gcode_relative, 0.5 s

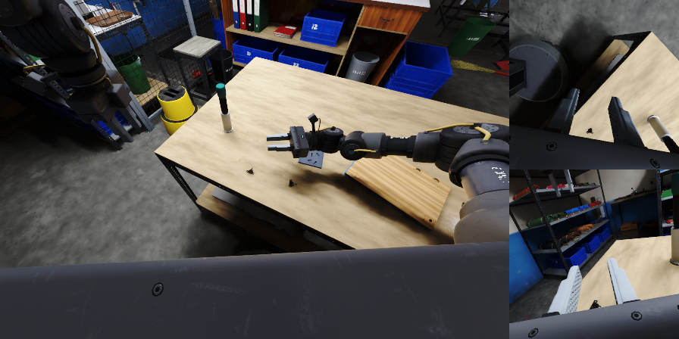R 516 -78 135, 1 100 -2, 100 -1 -4, 36. L 448 291 277, 0 1 -100, 100 -6 0, 40. Base. Camera 120 -4 580, 54 -3 -84, -5 -100 0

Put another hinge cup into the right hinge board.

T1 G91 G1 X-9.5 Y23.6 Z-15.8 A-24.7 B26.0 C-13.4 S53.9
